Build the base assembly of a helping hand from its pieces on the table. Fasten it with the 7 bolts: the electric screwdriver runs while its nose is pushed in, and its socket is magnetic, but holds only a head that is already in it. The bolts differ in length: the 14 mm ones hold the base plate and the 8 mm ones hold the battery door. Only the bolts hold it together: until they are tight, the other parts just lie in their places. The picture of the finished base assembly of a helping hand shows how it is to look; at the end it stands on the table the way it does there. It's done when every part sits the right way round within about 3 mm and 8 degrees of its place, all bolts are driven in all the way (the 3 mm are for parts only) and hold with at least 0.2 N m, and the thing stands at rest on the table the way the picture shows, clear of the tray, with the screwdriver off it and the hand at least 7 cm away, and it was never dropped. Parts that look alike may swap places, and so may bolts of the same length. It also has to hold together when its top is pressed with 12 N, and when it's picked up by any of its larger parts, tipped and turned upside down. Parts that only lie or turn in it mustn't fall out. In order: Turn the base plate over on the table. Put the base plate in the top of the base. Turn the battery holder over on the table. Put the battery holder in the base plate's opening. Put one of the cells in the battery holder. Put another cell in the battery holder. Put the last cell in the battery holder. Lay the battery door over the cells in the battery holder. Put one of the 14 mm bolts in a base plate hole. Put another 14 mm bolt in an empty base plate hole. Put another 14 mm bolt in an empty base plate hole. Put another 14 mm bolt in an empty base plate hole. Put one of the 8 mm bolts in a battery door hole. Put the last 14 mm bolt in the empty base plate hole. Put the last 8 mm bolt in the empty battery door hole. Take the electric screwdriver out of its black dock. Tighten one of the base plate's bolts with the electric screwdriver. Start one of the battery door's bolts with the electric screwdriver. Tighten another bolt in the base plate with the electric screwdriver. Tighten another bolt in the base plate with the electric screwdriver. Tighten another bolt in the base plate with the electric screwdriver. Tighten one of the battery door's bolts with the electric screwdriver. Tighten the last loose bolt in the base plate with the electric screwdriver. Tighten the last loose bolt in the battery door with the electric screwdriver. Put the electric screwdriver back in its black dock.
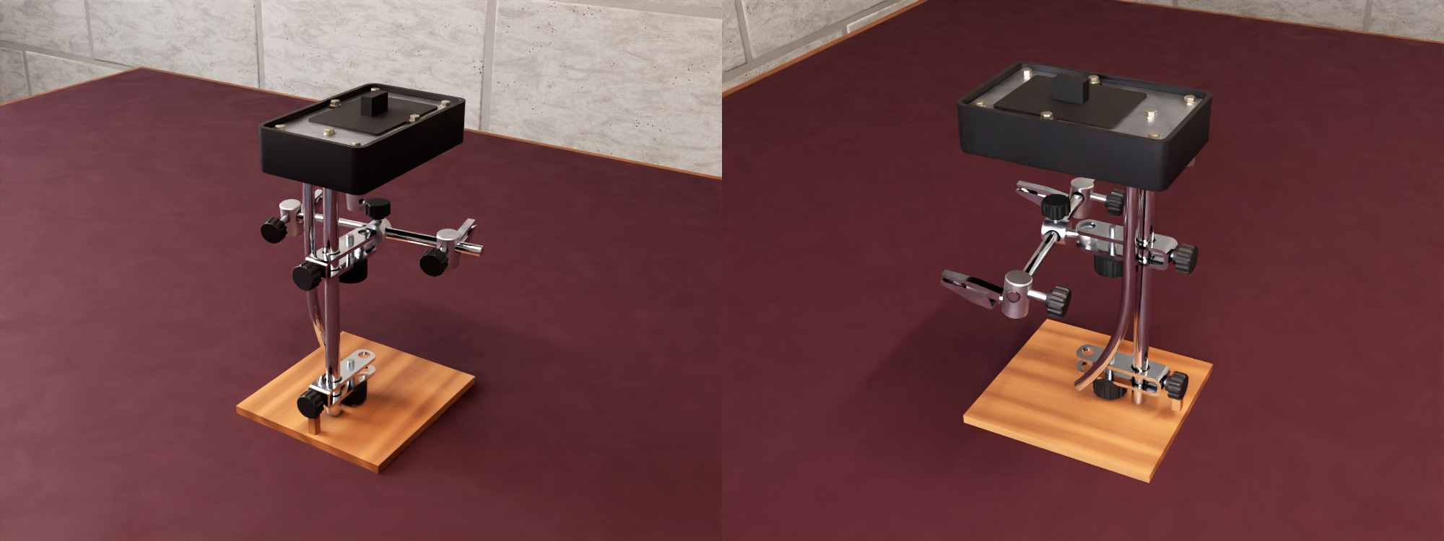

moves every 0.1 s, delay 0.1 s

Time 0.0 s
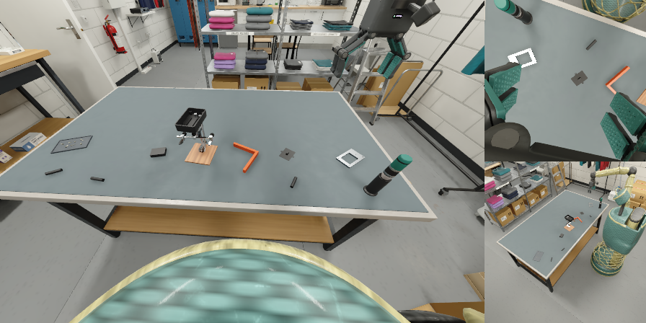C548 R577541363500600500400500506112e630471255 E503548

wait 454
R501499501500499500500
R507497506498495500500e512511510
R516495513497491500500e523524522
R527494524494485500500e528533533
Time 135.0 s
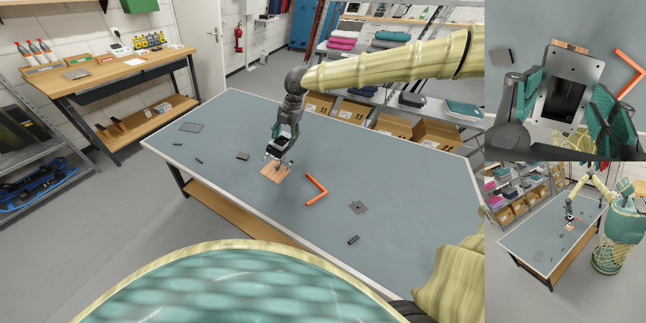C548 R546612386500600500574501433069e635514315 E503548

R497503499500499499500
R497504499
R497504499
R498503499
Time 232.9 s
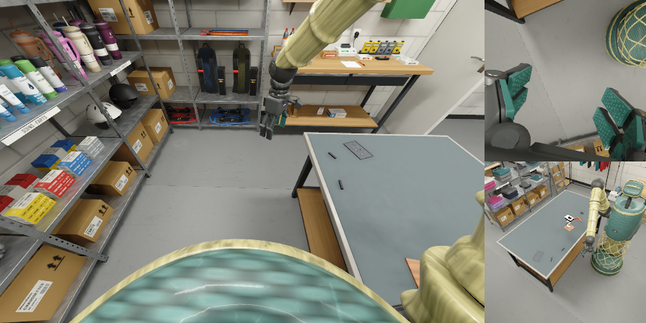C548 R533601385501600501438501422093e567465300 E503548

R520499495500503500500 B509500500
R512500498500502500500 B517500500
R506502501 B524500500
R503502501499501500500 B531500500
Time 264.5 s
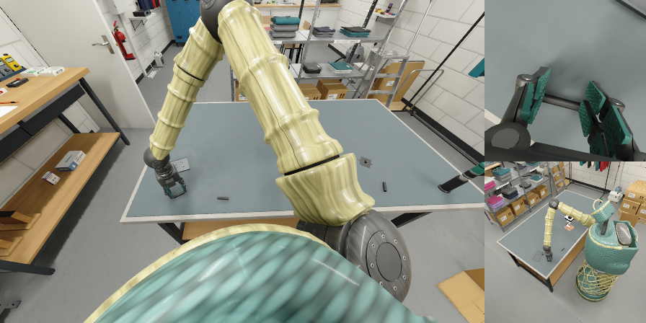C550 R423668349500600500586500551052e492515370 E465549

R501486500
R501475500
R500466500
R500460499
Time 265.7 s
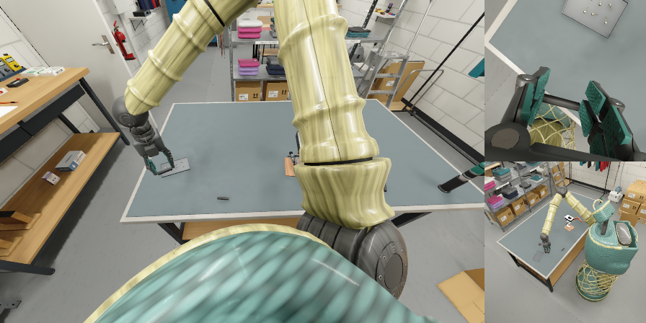C550 R423619349500600500586500551052e519492363 E465549

R499459498
R499468499
R499478499
R500489499
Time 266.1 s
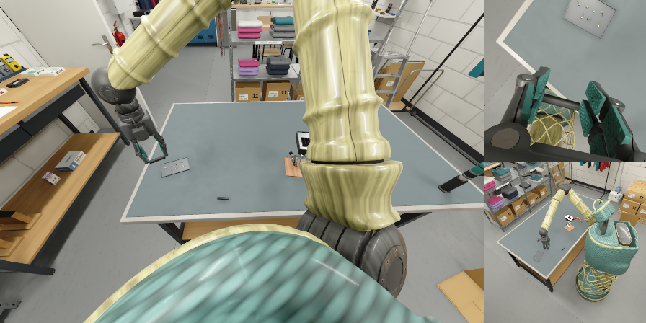C550 R423603349500600500586500551052e527486360 E465549

hold
hold
hold
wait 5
R501500501 B500500496
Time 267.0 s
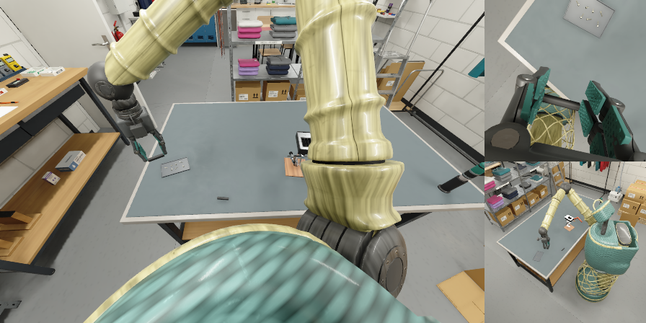C550 R423601349500600500586500551052e528485359 E465549

R504500503501501500500 B500500488
R511499507501503500500e512501502 B500500477
R518499510500504500500 B500500467
R521500512499504500500 B500500457
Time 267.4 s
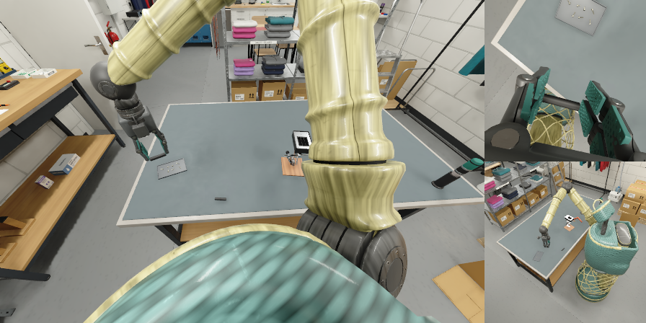C550 R425601350500600501587499549052e530485359 E465549

R521500512500504500500 B500500448
R520499510500504500500 B500500440
R518499509500504500500 B500500433
R516499508500504500500 B500500427
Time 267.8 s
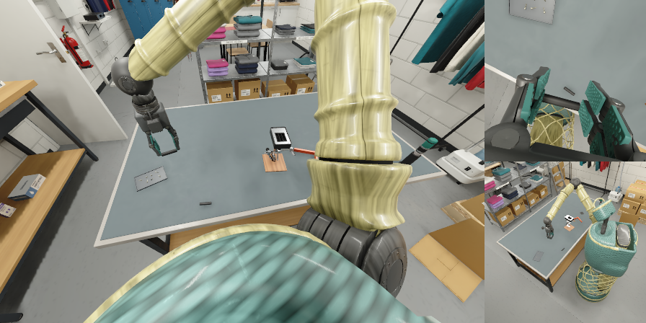C550 R434601355500600500590500544052e540485360 E465549

R514500507501503500500 B500500423
R511500504501502500500 B500500422
R506499502 B500500421
R503499501500501499500 B500500423
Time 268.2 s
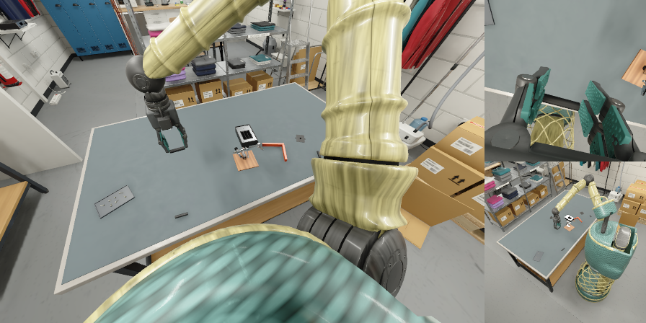C550 R441601358499600500592500539052e550485359 E465549

R499500500 B500500426
R495500498500499500500 B500500430
R493499496 B500500435
R490499495500498500500 B500500443
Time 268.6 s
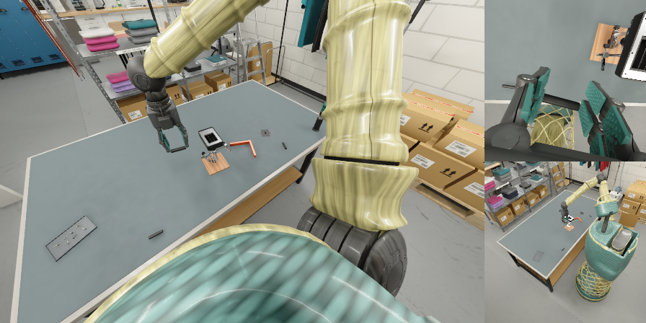C550 R440601358500600500592500539052e545485360 E465549

R486500493500497500500 B500500451
R483501491501497500500 B500500460
R481500489501496500500 B500500470
R480500488500496500500 B500500481
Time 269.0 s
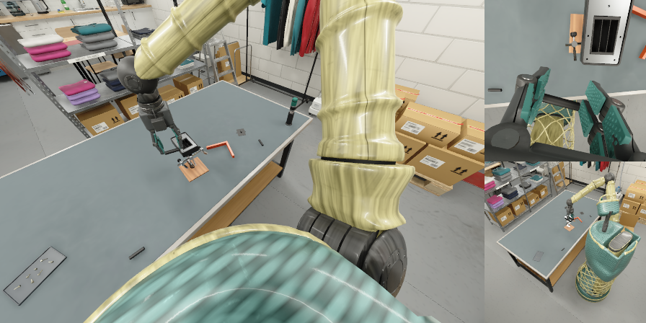C550 R435601356500600501590500543052e540485359 E465549

R478500488500495500500 B500500492
R478500488500495500500
R483500489500497500500e484504501
R490500492500498500500
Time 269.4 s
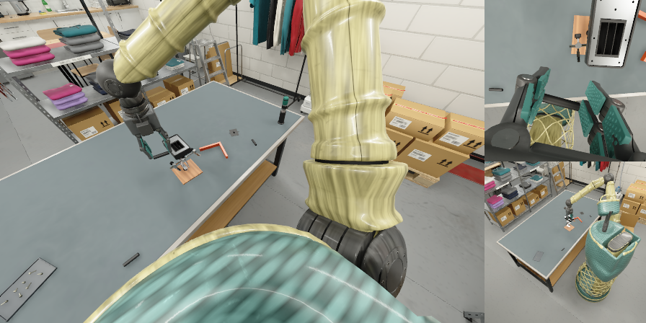C550 R426601351500600501587500549052e530484358 E465549

R496500497
hold
hold
hold
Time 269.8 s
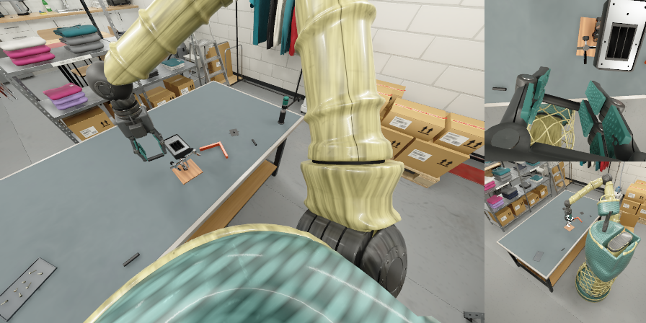C550 R423601349500600501586500551052e528485359 E465549

hold
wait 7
E501500
E515494
E542482
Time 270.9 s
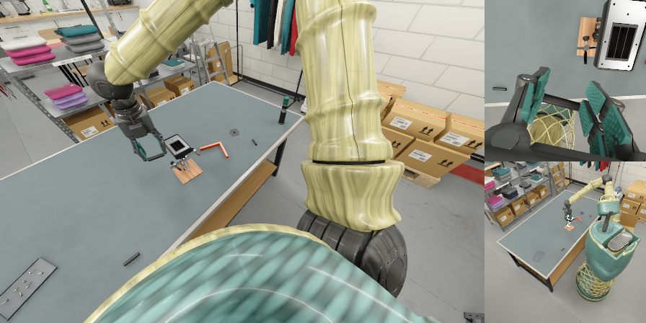C550 R423601349500600501587500550052e528485359 E465549

E571469
E588461
E584463
E559474
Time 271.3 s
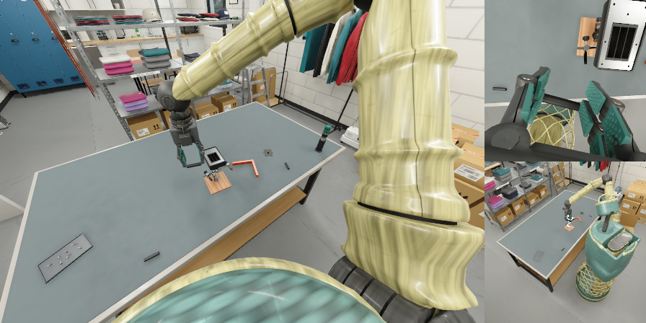C542 R461603365500600501597500523052e564488344 E482542

hold
hold
hold
hold
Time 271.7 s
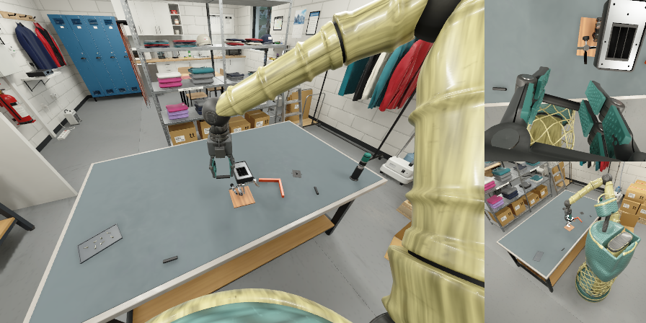C538 R482605369500600501600500508052e581489332 E491538

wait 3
R500500500500501500500
R500499502500505500500
R501498504501511501500
R503498507502517500500
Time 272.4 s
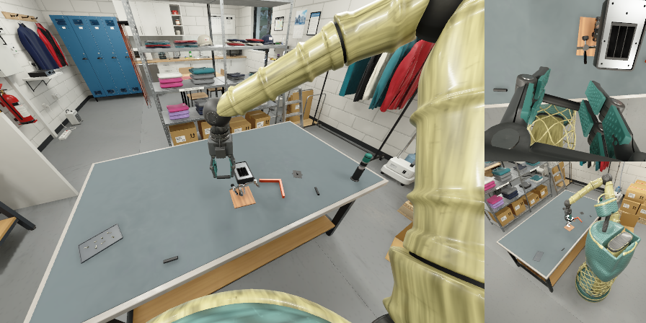C538 R482605369500600501600500502052e581488331 E491538

R504498509503522500500
R503498509503524499500
R503497509503526499500
R503497509503526499500
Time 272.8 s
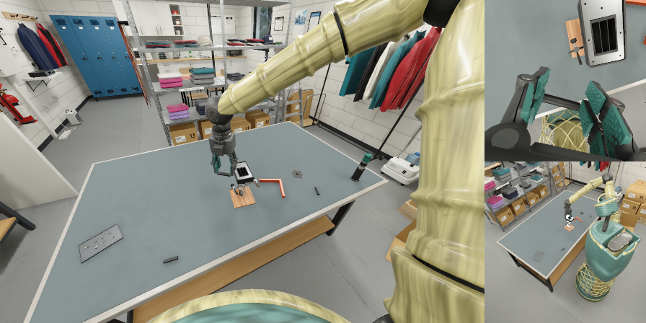C538 R484604373501600504596500473052e576484327 E491538

R503497509503525499500
R503497509502525498500e480489490
R502496509502526497500
R501497509502526497500
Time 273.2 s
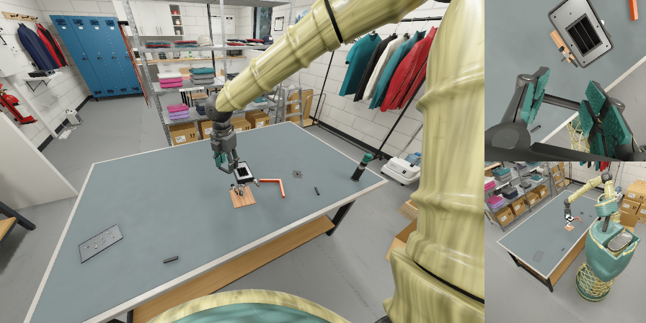C538 R486603377505600506578500438052e568478322 E491538

R500497508503525498500
R501497508502526498500
R502497509502526497500
R501497509501525497500
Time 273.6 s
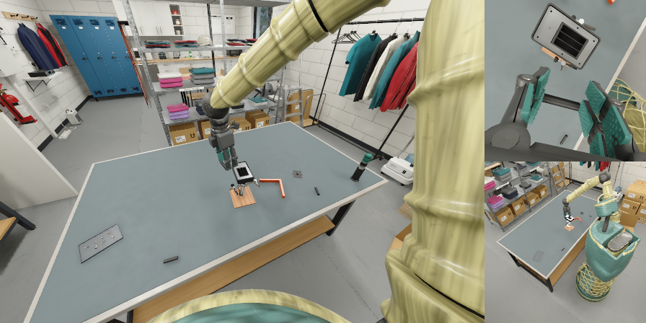C538 R486601381511599506548500412052e557473318 E491538

R500497508501526497500e477498496
R500497507501526497500
R501498507500525497500
R500498507500526497500
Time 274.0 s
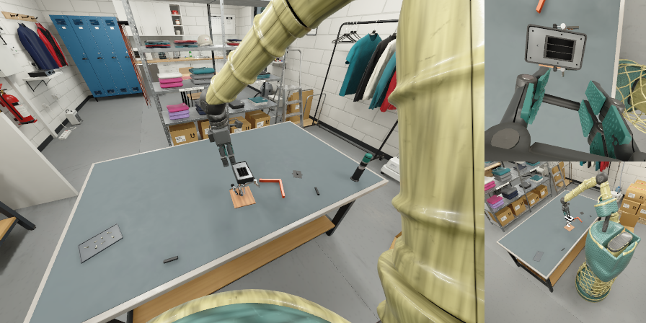C538 R487600384517599502510500400052e546472316 E491538

R499498507500526496500
R499499506499525496500
R499500506499525497500
R501500506499526498500
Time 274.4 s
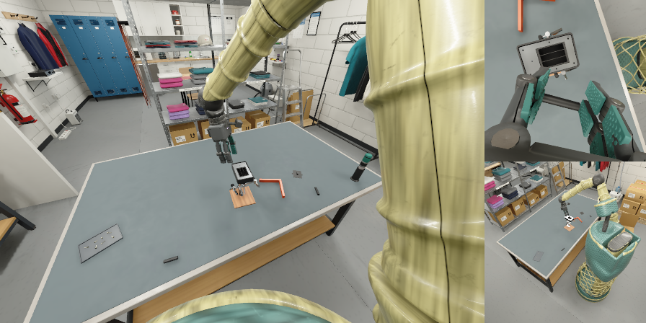C538 R486599387521598493470500404052e536473315 E491538

R500499506499526498500
R500500505498525498500
R500500504498525497500
R500501504498526498500
